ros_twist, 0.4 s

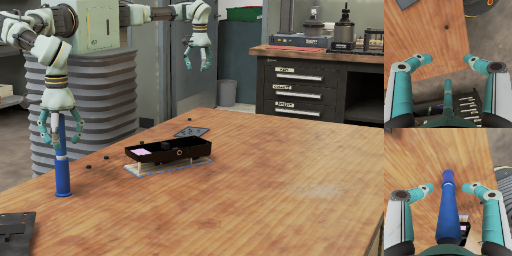R 449 -660 156, 0 -1 -100, -50 87 -1, 63, tips 0 -40 146, 34 20 147, -34 20 146. L 378 326 221, 0 0 -100, -98 -22 0, 70, tips 0 43 147, 37 -22 146, -37 -21 147. Base. Camera 1430 -1774 576, -44 86 -26, 89 46 0

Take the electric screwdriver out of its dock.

right_twist: {linear: {x: -0.001, y: 0.000, z: -0.006}, angular: {x: 0.00, y: 0.00, z: 0.00}}
right_gripper: {position: 0.064}
right_thumb: {thumb_x: 0.000, thumb_y: 0.000, thumb_z: 0.000}
right_index: {index_x: 0.000, index_y: 0.000, index_z: 0.000}
right_middle: {middle_x: 0.000, middle_y: 0.000, middle_z: 0.000}
left_twist: {linear: {x: 0.000, y: 0.000, z: 0.000}, angular: {x: 0.00, y: 0.00, z: 0.00}}
left_gripper: {position: 0.070}
left_thumb: {thumb_x: 0.000, thumb_y: 0.000, thumb_z: 0.000}
left_index: {index_x: 0.000, index_y: 0.000, index_z: 0.000}
left_middle: {middle_x: 0.000, middle_y: 0.000, middle_z: 0.000}
cmd_vel: {linear: {x: 0.000, y: 0.000}, angular: {z: 0.000}}
